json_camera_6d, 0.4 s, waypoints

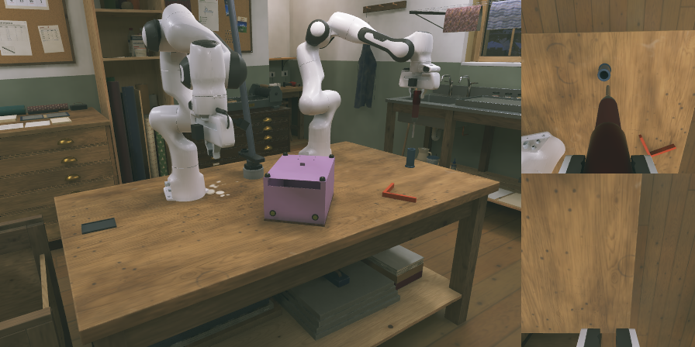R -127 -56 1010, 3 95 32, 51 26 -82, 13. L 746 -373 1781, 2 95 31, 49 26 -83, 36. Camera 592, -3 -95 -32
{"right": {"position": [-0.127, -0.056, 1.010], "rotation": [0.857, -0.187, 0.480, 0.514, 0.258, -0.818], "gripper": 0.013}, "left": {"position": [0.746, -0.373, 1.781], "rotation": [0.869, -0.173, 0.463, 0.494, 0.259, -0.830], "gripper": 0.036}}

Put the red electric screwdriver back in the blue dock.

{"right": {"position": [-0.127, -0.056, 1.010], "rotation": [0.857, -0.188, 0.480, 0.515, 0.256, -0.818], "gripper": 0.013}, "left": {"position": [0.754, -0.359, 1.805], "rotation": [0.859, -0.182, 0.479, 0.512, 0.259, -0.819], "gripper": 0.027}}
